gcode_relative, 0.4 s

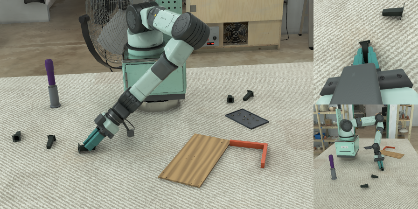R 378 -251 21, 26 -72 -64, -94 -34 0, 15. Camera 1819 -7 840, -91 0 -42, 3 100 -4

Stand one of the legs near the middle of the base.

G91 G1 X0.1 Y-0.1 Z9.5 A0.0 B0.0 C0.0 S0.1
